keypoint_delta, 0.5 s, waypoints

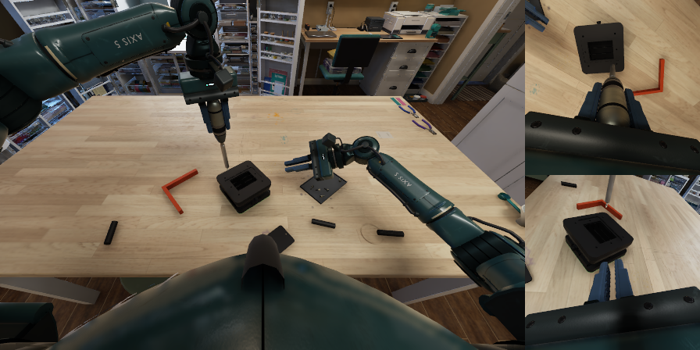R 83 407 401, -89 43 15, -6 -44 90, 9. L -109 258 396, 1 100 0, -94 1 -34, 33. Base. Head 0 48. Camera 1282, 0 74 67, 100 0 0

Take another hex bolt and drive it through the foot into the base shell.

R518475507578585499539571480 L489525498531499511470500489 B500500500
